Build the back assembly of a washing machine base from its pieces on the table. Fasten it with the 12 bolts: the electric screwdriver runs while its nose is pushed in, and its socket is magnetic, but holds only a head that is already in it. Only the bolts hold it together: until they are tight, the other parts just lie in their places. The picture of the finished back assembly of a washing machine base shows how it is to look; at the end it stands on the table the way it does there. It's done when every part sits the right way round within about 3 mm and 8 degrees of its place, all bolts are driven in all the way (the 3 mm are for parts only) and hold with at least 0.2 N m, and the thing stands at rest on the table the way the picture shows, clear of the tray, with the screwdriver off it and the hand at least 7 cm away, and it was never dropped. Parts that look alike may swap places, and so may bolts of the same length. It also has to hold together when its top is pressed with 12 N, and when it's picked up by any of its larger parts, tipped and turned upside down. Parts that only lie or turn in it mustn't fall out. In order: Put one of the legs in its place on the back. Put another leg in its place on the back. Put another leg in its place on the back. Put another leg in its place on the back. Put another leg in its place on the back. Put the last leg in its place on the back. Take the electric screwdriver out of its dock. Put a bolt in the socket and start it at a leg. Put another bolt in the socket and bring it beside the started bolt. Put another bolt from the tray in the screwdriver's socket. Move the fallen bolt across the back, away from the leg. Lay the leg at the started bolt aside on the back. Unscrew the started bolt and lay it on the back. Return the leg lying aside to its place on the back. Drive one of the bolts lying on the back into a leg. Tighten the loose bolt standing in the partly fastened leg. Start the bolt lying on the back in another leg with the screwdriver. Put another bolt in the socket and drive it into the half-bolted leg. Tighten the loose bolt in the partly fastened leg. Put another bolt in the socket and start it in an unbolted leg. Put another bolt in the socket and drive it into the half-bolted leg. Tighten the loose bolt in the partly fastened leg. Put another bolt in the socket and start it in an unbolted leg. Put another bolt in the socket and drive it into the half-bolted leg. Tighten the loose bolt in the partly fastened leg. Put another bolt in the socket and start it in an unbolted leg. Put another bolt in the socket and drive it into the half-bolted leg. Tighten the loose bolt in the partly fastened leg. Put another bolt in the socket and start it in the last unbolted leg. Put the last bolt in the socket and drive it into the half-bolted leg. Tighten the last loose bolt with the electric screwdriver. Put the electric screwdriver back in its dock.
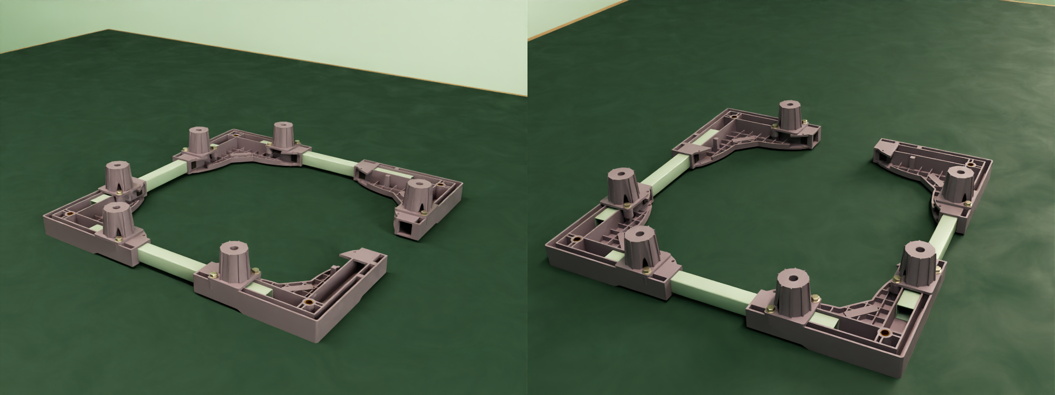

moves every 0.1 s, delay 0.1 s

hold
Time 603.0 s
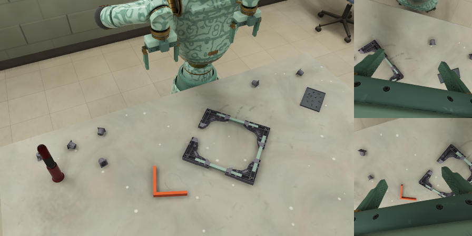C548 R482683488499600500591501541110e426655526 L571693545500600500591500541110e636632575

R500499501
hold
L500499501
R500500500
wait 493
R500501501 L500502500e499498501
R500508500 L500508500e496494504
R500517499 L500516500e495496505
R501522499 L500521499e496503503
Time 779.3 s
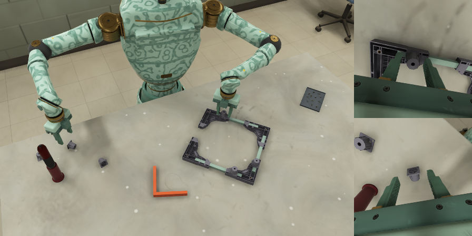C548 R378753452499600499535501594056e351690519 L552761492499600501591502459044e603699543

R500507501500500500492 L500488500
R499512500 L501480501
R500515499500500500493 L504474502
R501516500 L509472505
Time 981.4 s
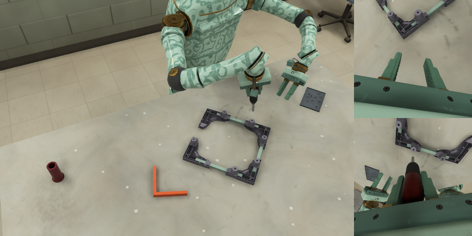C548 R570706470520595523402521500031e497686471 L619743502455573448472544585046e658702602

R460503485500525509500 L521508508490534473500
R461502485499525509500 L520507508490535474500e500496497
R461501485499525509500 L521508509491536475500
R461502486498525508500 L522508510493537476500
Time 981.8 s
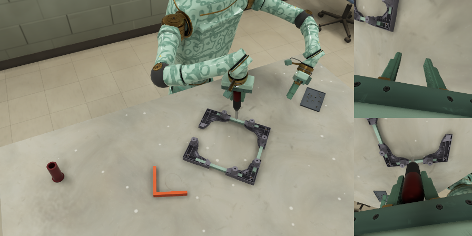C548 R554707463515598516407508536031e481682472 L629747506462582457536555575046e658701601

R460503485498525507500 L521508510494538477500
R460503485498525507500 L521507508494538478500
R460503485497525507500 L522508508495539479500
R459503485497525506500 L522508509497541480500
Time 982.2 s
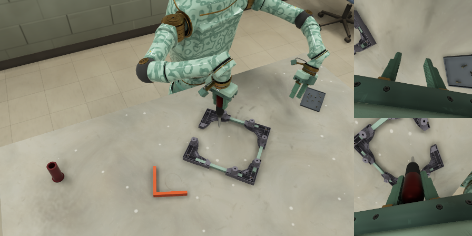C548 R537709457509599509426500568031e468679475 L638751509471590468586539533046e657701600

R462504486497523505500 L521507509498541482500
R468507488497520504500 L521506509499541483500
R476510491497515503500 L521507509500541484500
R485512495498510502500 L521507509501542485500
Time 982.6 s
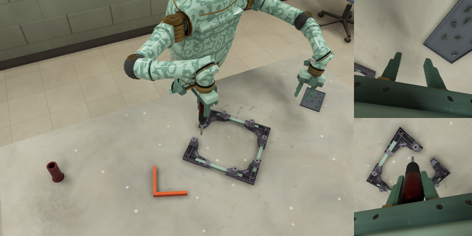C548 R520712450503600502454500589031e457679479 L648754513480596479595514473046e656701597

R492511498499505501500 L521507509501543487500
R497508500 L520507509503543488500
R500505501 L520507509504541489500
R500501500500500500500 L519505508504537491500
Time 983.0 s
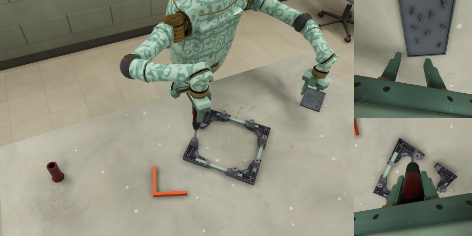C548 R516717449501600500463501593031e453680481 L656757517491599491560499420046e655702594

L516504507504532493500
L511503505503522496500
L506502503502513498500
L503500502
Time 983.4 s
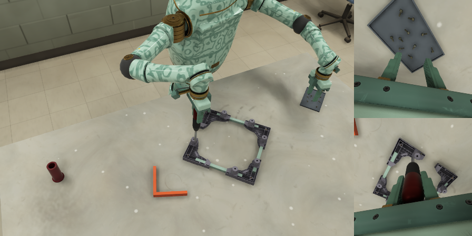C548 R516718449501600500463501593031e453681481 L663760519498600500517500401046e654703592

L501499501500501499500
L500499501
hold
hold
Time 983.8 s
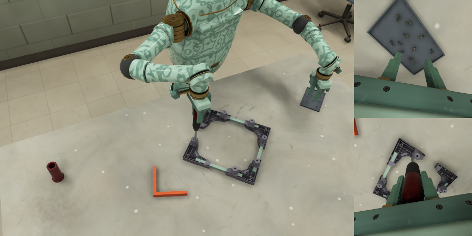C548 R516718449501600500463501593031e453681481 L664760520499600500512501401046e653703592

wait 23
R500500501
R500502500
R501504500
R501504500
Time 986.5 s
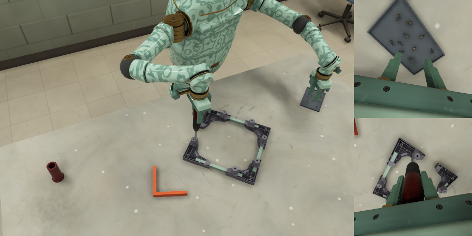C548 R516719449501600500463501593031e453681481 L664760520499600500512501401046e653703592

R500504500
R500504501
R500503501
R499503501
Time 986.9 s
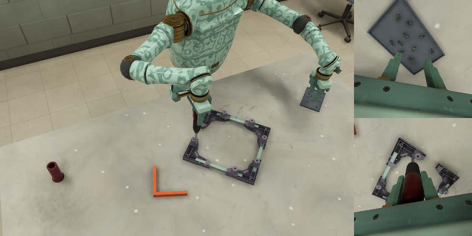C548 R517721448501600500463500593031e453682481 L664760520499600500512501401046e653703592

R499503501
R499504501
R499503501
R500503501
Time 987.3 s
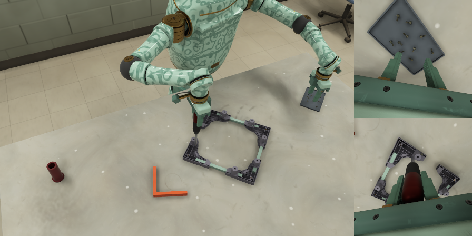C548 R517723448501600500463500593031e453682481 L664760520499600500512501401046e653703592

R500504501
R500504502
R499504502
R499504501
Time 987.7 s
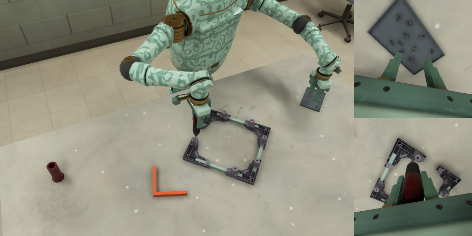C548 R517726449501600500463500593031e453683481 L664760520499600500512501401046e653703592

R500498501
hold
hold
hold
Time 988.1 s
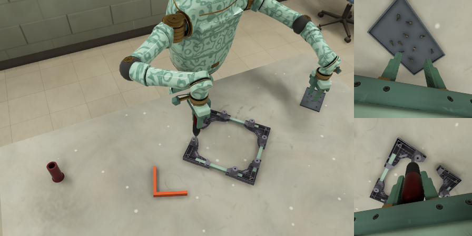C548 R517726449501600500463501593031e453683482 L664760520499600501512501401046e653703592

hold
hold
hold
hold
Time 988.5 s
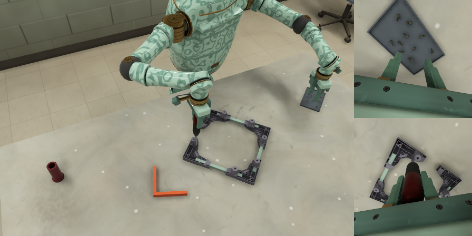C548 R517726449501600500463501593031e453683482 L664760520499600500512501401046e653703592

hold
hold
hold
hold
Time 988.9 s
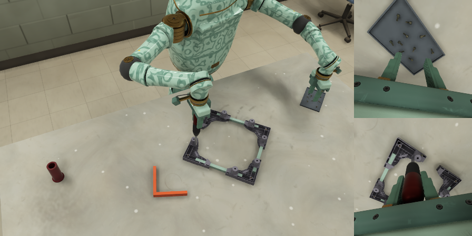C548 R517726449501600500463501593031e453683482 L664760520499600500512501401046e653703592

hold
hold
hold
hold
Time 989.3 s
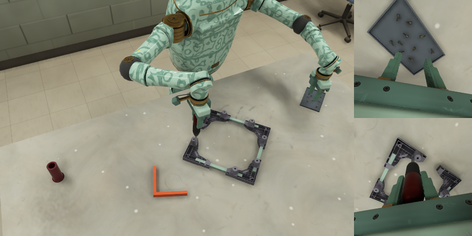C548 R517726449501600500463501593031e453683482 L664760520499600500512501401046e653703592

hold
hold
hold
hold
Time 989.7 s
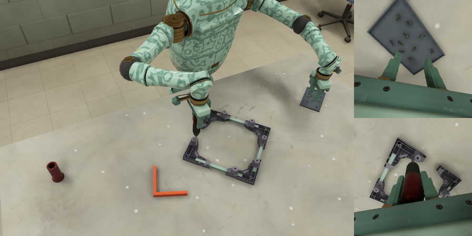C548 R517726449501600500463501593031e453683482 L664760520499600500512501401046e653703592

hold
hold
hold
hold
